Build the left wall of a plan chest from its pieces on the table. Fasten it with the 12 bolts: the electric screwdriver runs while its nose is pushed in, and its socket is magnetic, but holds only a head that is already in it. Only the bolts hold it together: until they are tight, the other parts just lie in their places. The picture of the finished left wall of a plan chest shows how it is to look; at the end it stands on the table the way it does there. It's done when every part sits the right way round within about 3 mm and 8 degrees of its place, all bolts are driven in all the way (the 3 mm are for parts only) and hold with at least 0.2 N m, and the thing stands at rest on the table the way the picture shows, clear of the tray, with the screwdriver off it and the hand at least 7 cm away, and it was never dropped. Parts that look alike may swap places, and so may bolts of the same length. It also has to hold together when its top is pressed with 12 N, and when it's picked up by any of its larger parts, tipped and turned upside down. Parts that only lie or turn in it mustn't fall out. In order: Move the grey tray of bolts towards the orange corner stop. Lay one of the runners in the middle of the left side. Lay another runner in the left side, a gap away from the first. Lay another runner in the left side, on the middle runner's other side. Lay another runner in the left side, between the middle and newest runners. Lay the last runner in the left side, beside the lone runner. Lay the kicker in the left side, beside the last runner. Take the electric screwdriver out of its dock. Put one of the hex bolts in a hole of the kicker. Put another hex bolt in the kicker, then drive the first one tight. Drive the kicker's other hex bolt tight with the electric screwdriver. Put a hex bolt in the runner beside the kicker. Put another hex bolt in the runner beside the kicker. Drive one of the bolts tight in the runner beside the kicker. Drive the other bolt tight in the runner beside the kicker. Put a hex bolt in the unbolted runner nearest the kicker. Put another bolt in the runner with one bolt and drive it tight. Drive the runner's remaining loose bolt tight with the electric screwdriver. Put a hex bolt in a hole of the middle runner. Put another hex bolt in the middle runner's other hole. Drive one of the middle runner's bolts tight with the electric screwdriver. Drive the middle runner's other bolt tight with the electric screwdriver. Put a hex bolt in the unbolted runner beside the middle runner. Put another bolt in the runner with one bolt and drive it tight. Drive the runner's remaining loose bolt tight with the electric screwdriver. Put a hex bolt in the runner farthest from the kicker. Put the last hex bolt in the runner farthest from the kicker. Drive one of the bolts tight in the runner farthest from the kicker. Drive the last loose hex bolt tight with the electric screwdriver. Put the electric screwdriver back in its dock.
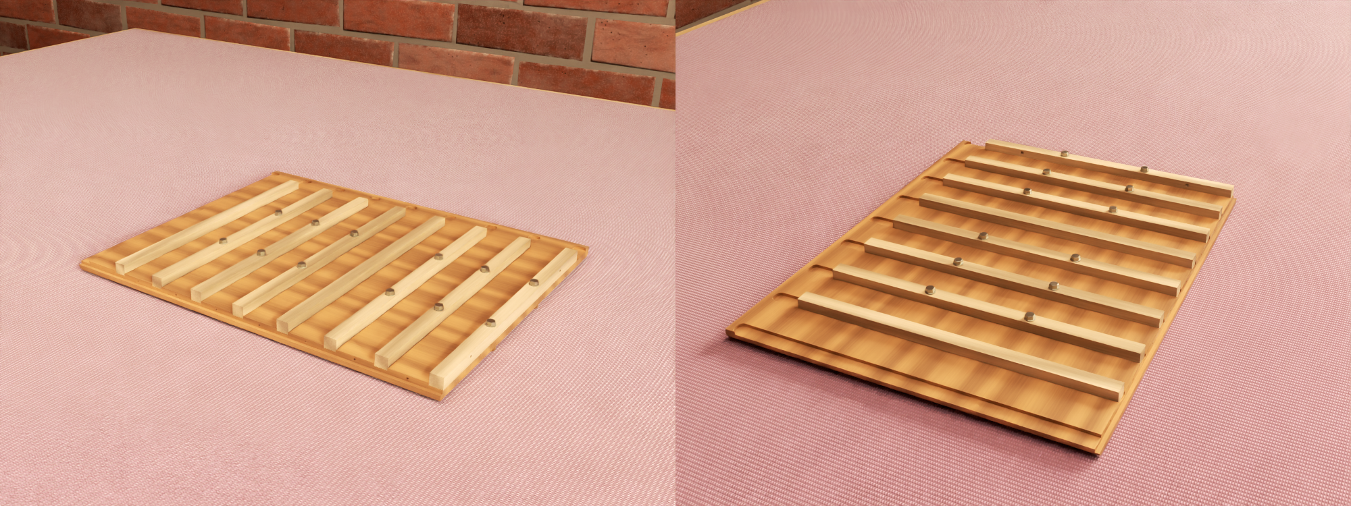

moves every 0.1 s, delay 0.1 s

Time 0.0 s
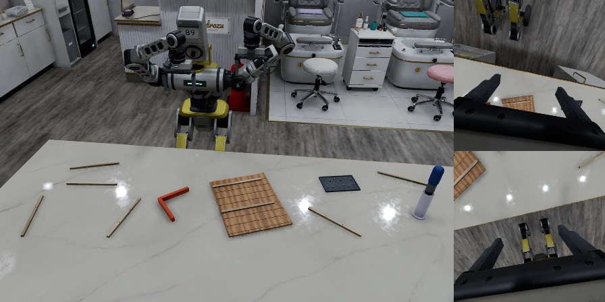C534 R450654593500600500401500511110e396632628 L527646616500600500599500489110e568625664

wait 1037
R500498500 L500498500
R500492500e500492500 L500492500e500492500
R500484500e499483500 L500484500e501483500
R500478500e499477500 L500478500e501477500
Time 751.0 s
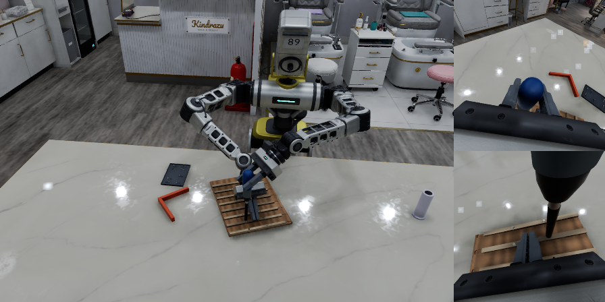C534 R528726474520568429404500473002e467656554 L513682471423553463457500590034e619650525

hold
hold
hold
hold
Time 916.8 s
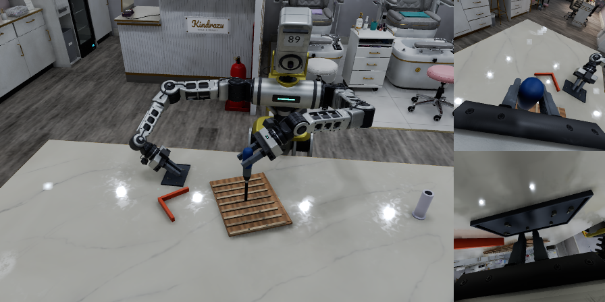C534 R451727543576564487516500599014e437663610 L512665480418553477472500596034e621646525

R500505500
R500505500
R500505501
hold
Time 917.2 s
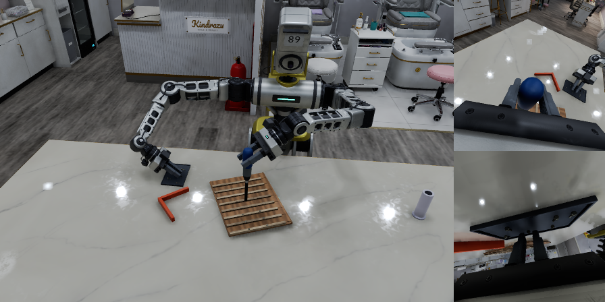C534 R451729543576564487516500599014e437663609 L512665480418553476472500596034e621646525

R500501500
R500501500501500500486
hold
hold
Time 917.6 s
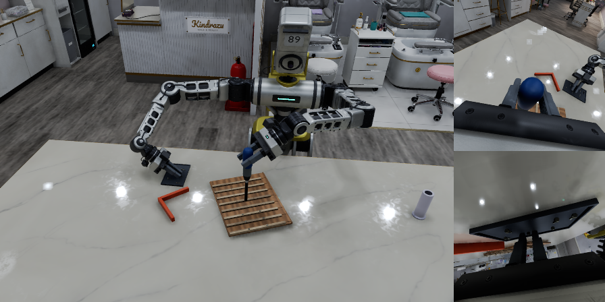C534 R451730543576564488516500599006e437664609 L512665480418553476472500596034e621646525

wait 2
R500499500
R501495500499500501500
R504487499
R507483496497499503500
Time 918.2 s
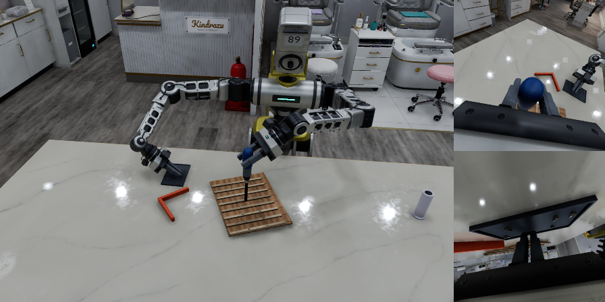C534 R452727543575565487516501599006e437663611 L512665480418553477472500596034e621646525

R512482492494497507500
R518484488492496510500
R524489483488494515500
R530494479485492519500
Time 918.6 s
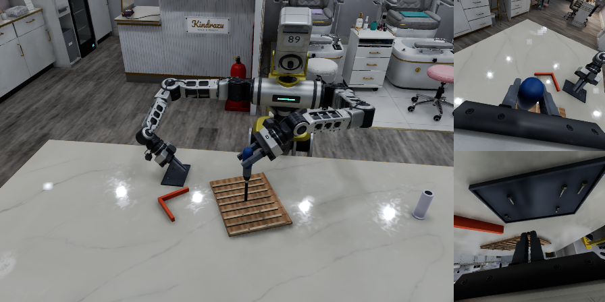C534 R458721539568572484511512599006e437662615 L512665480418553477472500596034e621646525

R535497477484491522500
R537498476484489524500
R536499475485488525500
R534500475487488526500
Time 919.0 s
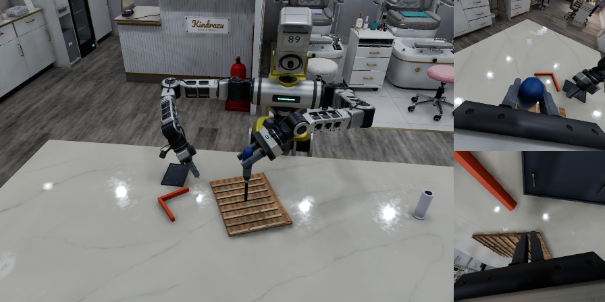C534 R475720527540588472483537592006e437661612 L512665480418553476472500596034e621646525

R535500475489487526500e503489461
R536501475490487527500
R535501476492486528500e514482443
R534499477494486528500
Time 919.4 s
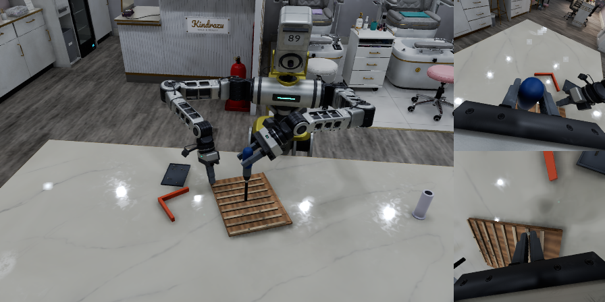C534 R491721517509593464450536579006e441655591 L512665480418553477472500596034e621645525

R534496476496487528500
R535497477498488527500e542481435
R531501480499489525500
R526503483500490521500
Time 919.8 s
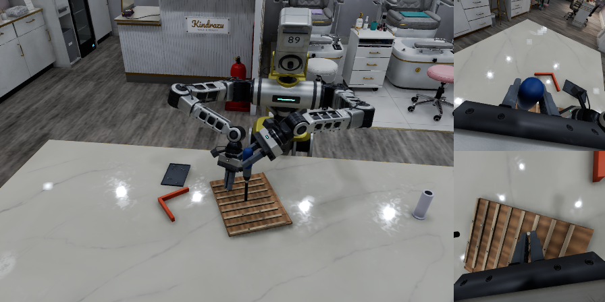C534 R505720507479589459426513566006e458648564 L512665479418553477472500596034e621646525

R519505487501493516500
R512508491501495511500
R506508495500497505500
R502506498500499502500
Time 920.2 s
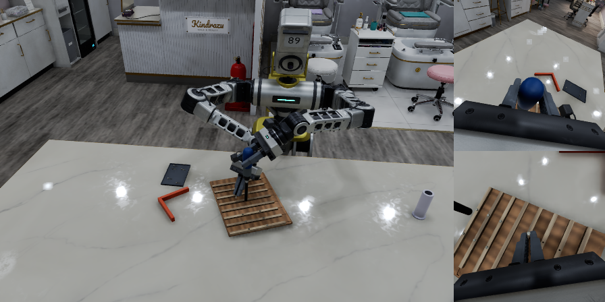C534 R511723502467584457420499560006e469648554 L512665480418553476472500596034e621646525

R501504500
R501503499
hold
R500500500
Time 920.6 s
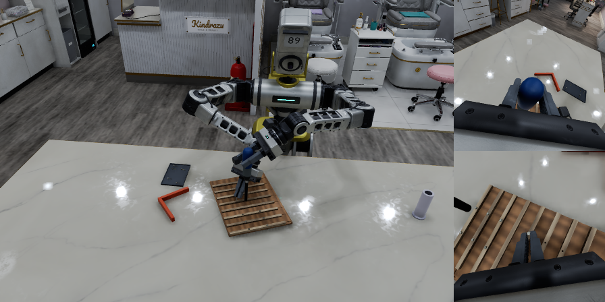C534 R512724502467584457420498560006e470648553 L512665480418553477472500596034e621646525

hold
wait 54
R500502501
hold
R501502500
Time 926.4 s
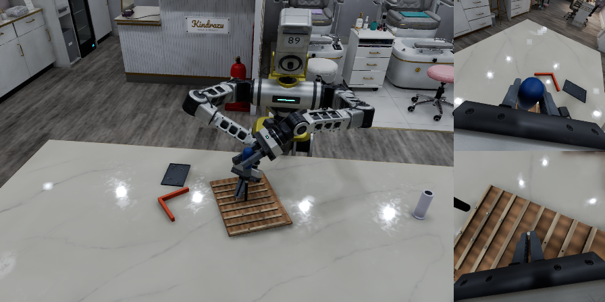C534 R512724502467584457420498560006e470649553 L512665480418553476472500596034e621646525

R501502499
hold
R500501500
R500502500
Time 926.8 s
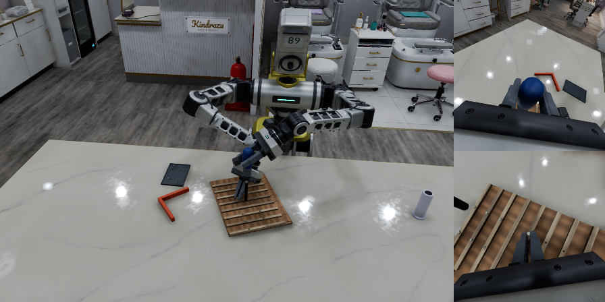C534 R512725502467584457420498560006e471649553 L512665480418553476472500596034e621646525

hold
R500501500
hold
hold
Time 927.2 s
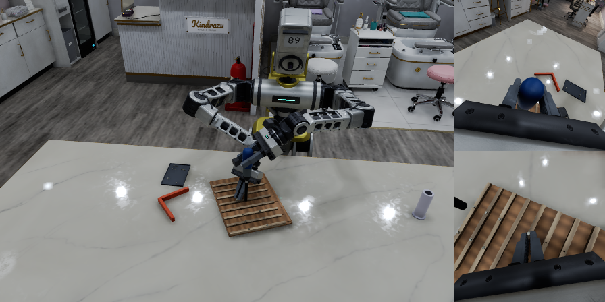C534 R512726502467584457420498560006e471649553 L512665480418553476472500596034e621646525

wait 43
R500501500
hold
hold
R500500501500500500514
R500500501500500500508
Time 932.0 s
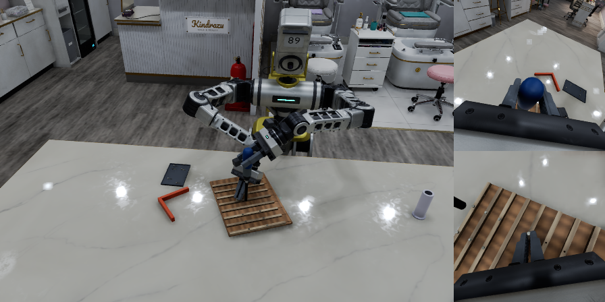C534 R512726502467584457420498560006e471649553 L512665480418553476472500596034e621646525

R499500500
hold
hold
hold
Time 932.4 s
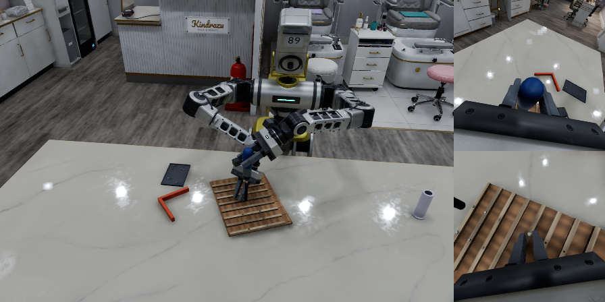C534 R512726502467584457420498560014e471649553 L512665480418553476472500596034e621646525

R501499500
R501498501
R501494501
R500489502500500499500
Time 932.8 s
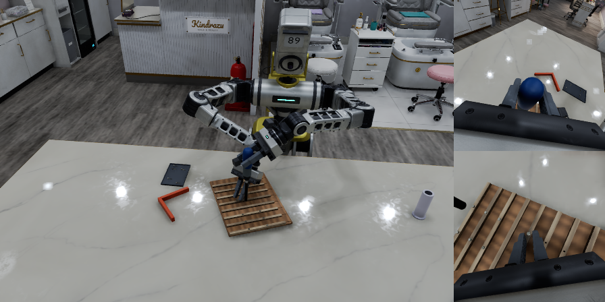C534 R512726502467584457420498560014e470649553 L512665480418553476472500596034e621646525

R497485505499502496500
R492485509499504491500
R486488513499506486500
R479491516499508482500
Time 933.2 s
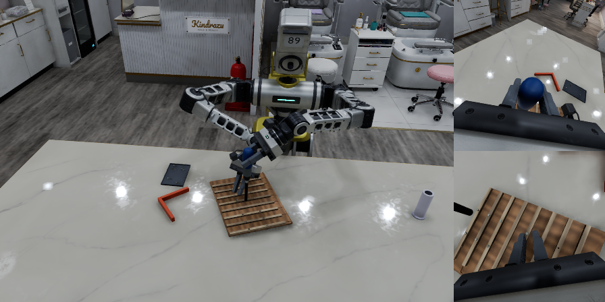C534 R509720505473587458422507563014e462647560 L512665480418553477472500596034e621646525

R474496520500510478500
R471501523501512475500
R469504524502513473500e464516563
R469504525504513473500
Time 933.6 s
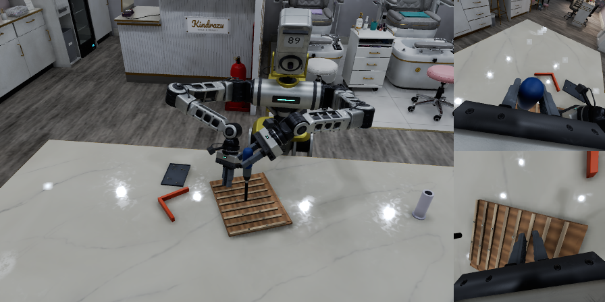C534 R499718513494592460437528573014e447651578 L512665480418553477472500596034e621646525

R470503526506513473500
R468502528507513474500
R467501529509513475500
R466500530511512475500
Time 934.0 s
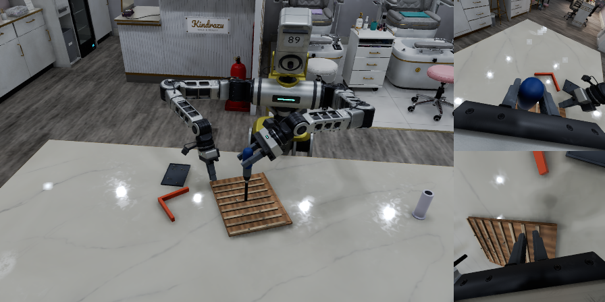C534 R484720526528590467472541587014e437660611 L512665480418553477472500596034e621646525

R466500530512512476500
R466500532513511477500
R467500532514510478500
R468500531515509479500
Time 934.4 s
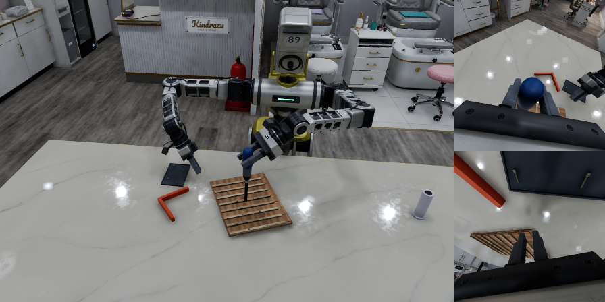C534 R469720539554581475501529596014e438664625 L512665480418553477472500596034e621646525

R471503528514507481500
R474507525512506484500
R479509520510504488500
R486511514508503492500
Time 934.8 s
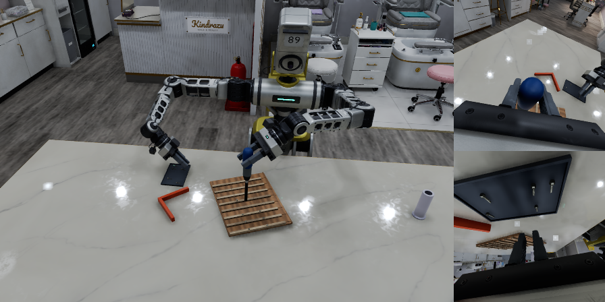C534 R456721551572568483517507598014e438664626 L512665480418553476472500596034e621646525

R492511508505501496500
R496510504503500498500
R499508501
R500505500
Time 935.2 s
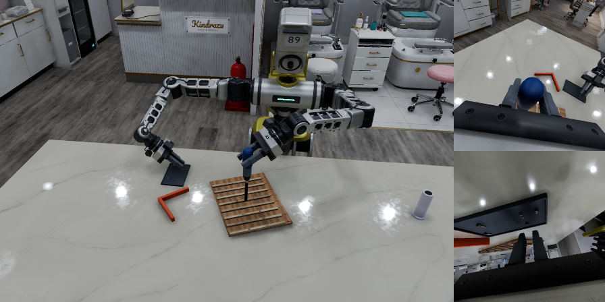C534 R453726554576564486518499598014e438664623 L512665480418553476472500596034e621646525

R500502500
hold
hold
hold
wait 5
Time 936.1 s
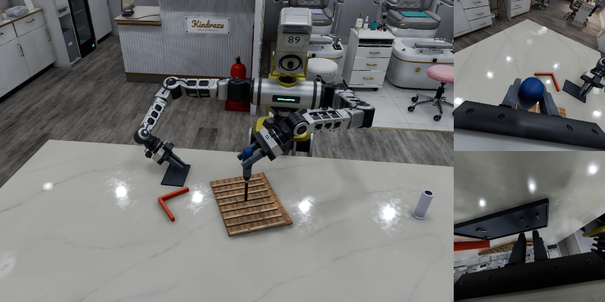C534 R453727554576564486518499598014e438664623 L512665480418553476472500596034e621646525

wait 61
R499500501499498500500
R499501501499496500500
R499501501500494500500
R500502500500495500500
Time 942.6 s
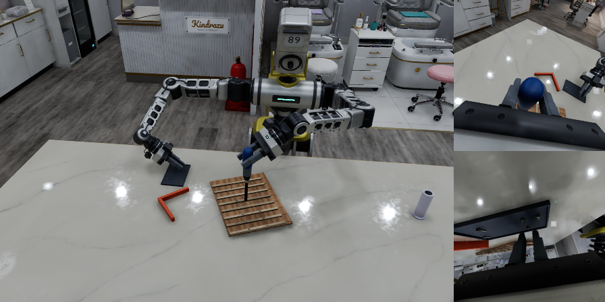C534 R452727555576564490513500599014e438664621 L512665480418553476472500596034e621646525

R500503500500497501500
R500504501
R500504501500500500500
R500505500
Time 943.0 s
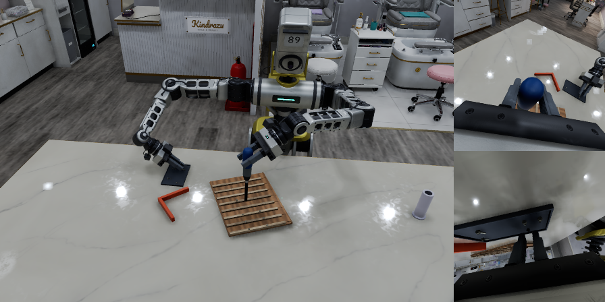C534 R452728555576564492511500599014e438664620 L512665480418553476472500596034e621646525

R500505500
R500503500
R500501500
R500501500500500500486
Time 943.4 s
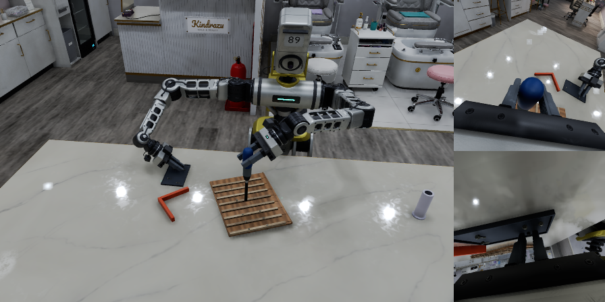C534 R452730555576564492511500599014e438664619 L512665480418553476472500596034e621646525

hold
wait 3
R500499500
R501496500
R502489499499499501500
